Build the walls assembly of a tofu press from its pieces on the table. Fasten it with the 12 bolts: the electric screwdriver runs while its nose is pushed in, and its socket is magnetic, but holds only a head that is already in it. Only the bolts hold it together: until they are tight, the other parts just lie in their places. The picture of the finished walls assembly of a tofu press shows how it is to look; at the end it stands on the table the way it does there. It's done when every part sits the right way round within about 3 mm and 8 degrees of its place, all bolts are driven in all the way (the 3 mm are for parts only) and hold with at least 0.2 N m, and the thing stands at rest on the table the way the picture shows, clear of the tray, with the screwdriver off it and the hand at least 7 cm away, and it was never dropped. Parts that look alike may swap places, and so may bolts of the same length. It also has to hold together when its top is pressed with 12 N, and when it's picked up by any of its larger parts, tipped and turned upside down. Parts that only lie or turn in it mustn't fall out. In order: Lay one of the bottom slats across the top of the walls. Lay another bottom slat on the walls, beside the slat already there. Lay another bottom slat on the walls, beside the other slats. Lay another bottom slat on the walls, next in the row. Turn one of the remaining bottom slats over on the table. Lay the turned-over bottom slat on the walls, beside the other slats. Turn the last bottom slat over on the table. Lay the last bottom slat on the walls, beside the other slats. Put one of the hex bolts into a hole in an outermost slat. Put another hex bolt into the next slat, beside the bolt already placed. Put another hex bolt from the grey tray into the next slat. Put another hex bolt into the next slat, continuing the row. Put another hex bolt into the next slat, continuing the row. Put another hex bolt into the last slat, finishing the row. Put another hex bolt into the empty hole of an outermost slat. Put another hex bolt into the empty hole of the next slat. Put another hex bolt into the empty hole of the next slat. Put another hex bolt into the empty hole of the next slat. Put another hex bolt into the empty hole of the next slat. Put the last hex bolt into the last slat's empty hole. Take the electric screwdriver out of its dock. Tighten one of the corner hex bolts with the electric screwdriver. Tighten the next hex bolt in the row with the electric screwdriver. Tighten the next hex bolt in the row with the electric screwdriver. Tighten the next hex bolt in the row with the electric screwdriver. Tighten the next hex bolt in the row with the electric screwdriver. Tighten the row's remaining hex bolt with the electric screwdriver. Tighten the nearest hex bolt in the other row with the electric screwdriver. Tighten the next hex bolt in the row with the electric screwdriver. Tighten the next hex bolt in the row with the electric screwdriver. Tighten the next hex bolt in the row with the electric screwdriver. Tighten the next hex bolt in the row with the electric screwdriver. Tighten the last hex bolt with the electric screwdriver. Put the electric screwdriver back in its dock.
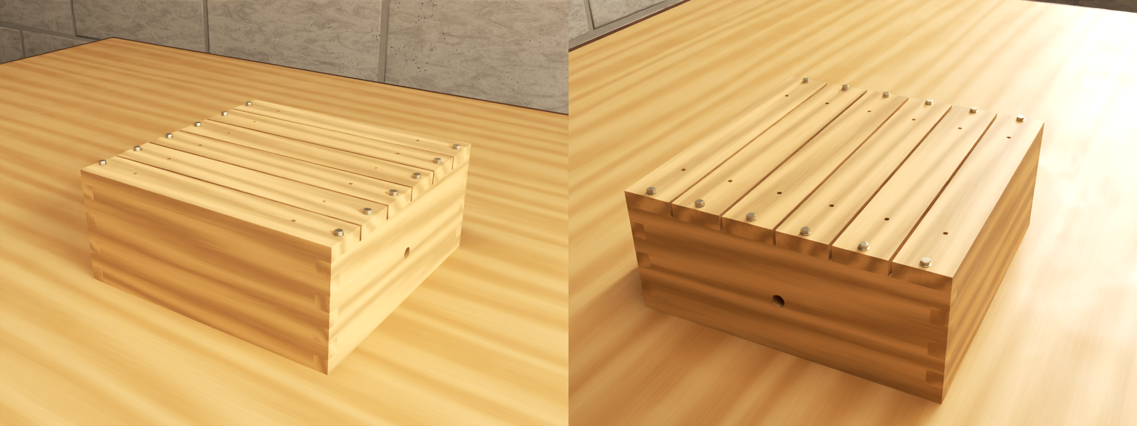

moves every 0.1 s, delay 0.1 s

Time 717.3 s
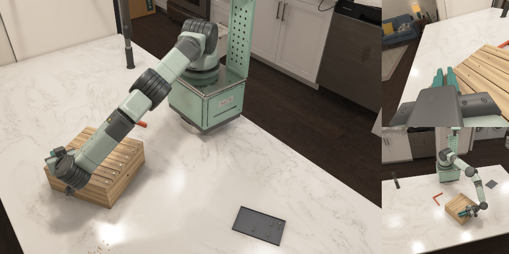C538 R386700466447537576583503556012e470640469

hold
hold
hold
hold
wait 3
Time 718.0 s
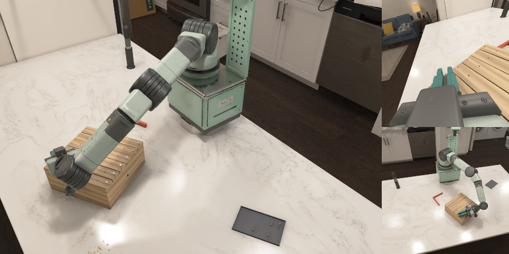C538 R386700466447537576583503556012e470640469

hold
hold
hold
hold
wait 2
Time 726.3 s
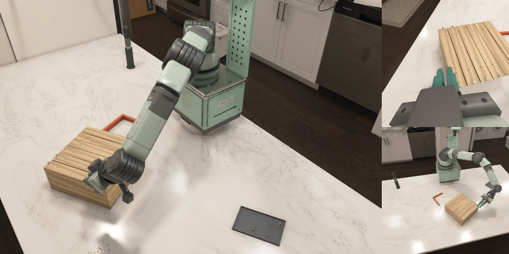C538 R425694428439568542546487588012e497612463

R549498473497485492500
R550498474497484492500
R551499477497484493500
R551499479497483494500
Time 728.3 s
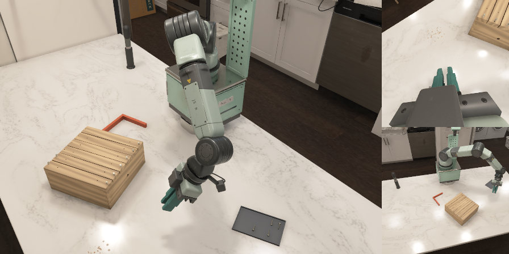C538 R482694403445583495481494598012e496596469

Re472515500
R505501499499498500503e477515500
R524503495498492499500
R544506492496486499500e512502496
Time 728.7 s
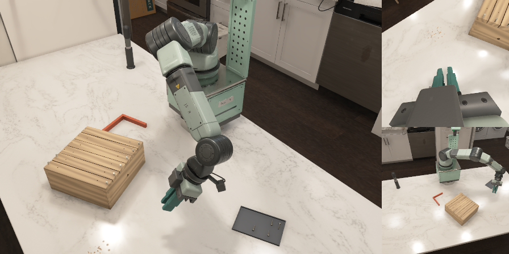C538 R482694403445584494480494598012e485602469

R554509492495482499496
R553511495495482499500
R554512498496482500500
R554514500495483500500e523505495
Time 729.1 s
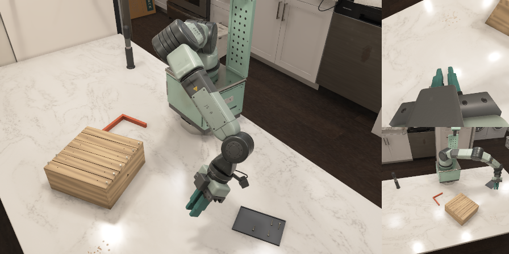C538 R502697400450583476458501591011e491602467

R552516501495484500500
R554518503495483500500
R551516506494483501500
R550516510494483501500
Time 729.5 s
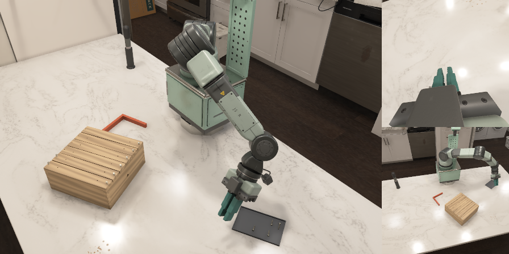C538 R525704400457581459437506577011e502605465

R550519513494483501500e526512496
R549520513494484501500
R548518513494485501500
R546516513494485501500
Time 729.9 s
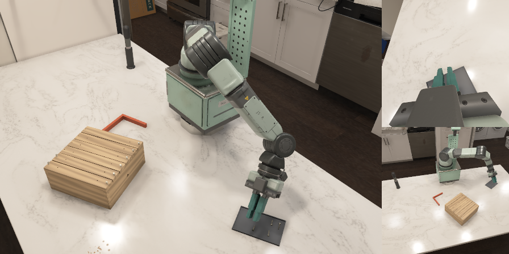C538 R547712404468575443420511559011e514609463

R541516513494487501500
R531516511496490501500
R519515506498494500500
R509512501499497500500
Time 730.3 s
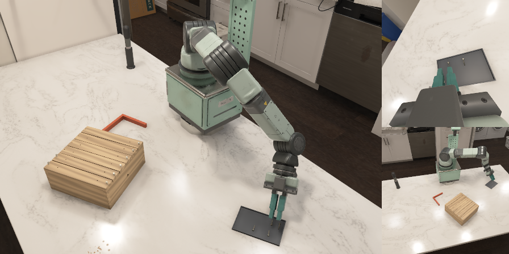C538 R564719409479570432410513542011e525616463

R503507500499499500500
R501503500
hold
hold
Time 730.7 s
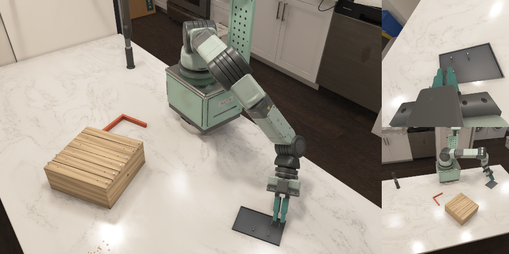C538 R566722410480569430409514539011e527619463

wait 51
R500501500
R502503499
R503505499
R502506500
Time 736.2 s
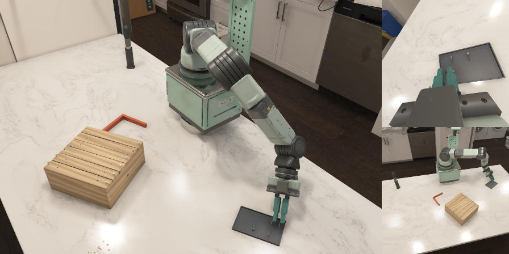C538 R567723409480569430409514539011e527620463

R501506500500499500500
R500504500
R500503500
R500502500
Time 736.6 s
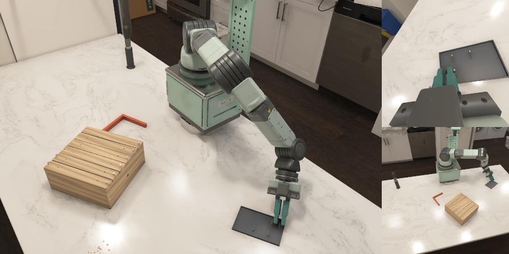C538 R567725409481569430409514539011e528621462

R500502500
R500502500
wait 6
R500501500500500500489
hold
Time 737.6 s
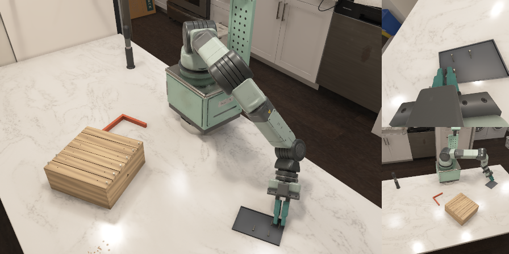C538 R567725409481569430409514539011e528622462

hold
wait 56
R499500500
R496495501501500501500
R490488501502500502500
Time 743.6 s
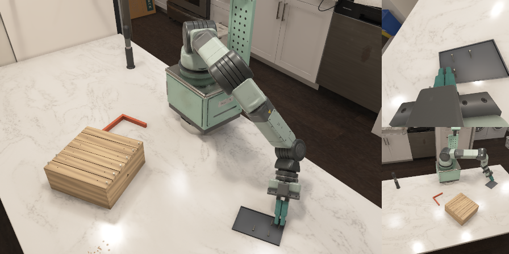C538 R567725409481569430409514539006e528622462

R478482501503501505500
R466480502505501507500
R457479503507500509500
R453479505509500511500
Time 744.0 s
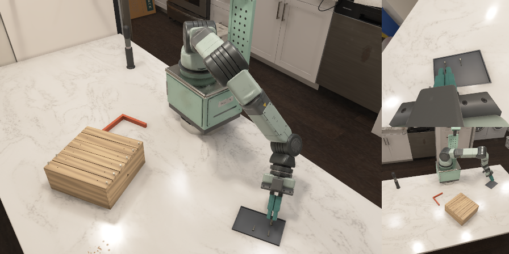C538 R558719410476570433408506540006e523614463

R450478509510500512500
R451477512510500511500
R449476512510500510500
R450478511511501510500
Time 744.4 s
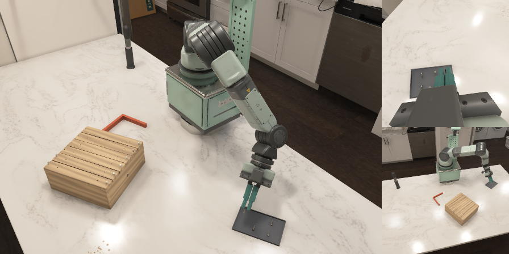C538 R538709414465574443409486538006e513600466

R447478511513500510500
R446479513514500509500
R446482515514500508500
R446484516515499508500
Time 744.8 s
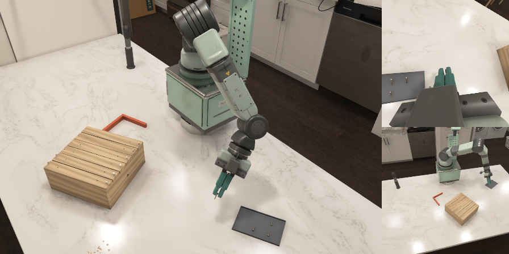C538 R513699420454578459412466533006e500586474

R448489516516499507500
R449492515516499507500
R449494514517499506500
R450495515518498504500
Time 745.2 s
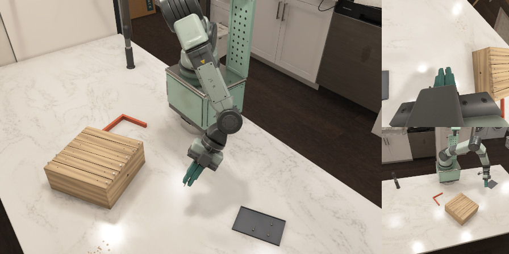C538 R494695427447581474415452523006e493581478

R448497517519498502500
R449498519519498501500
R449499520519498500500e469503510
R450500521518497499500
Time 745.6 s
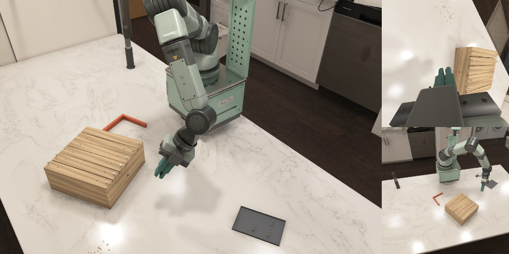C538 R470693435445584498416445505006e479580484

R450502521518497497500
R448502521518498496500
R447502521517498495500
R448502521516497494500e467513513
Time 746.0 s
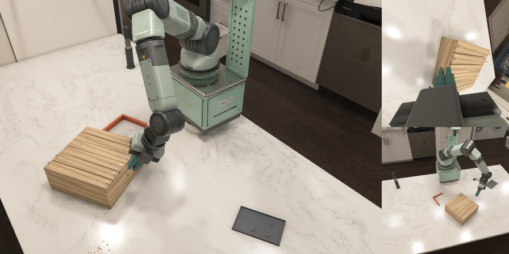C538 R451694444449585516414450490006e469583487

R448503522516497493500
R450503522515498492500
R452503520513498491500
R451503520512498490500
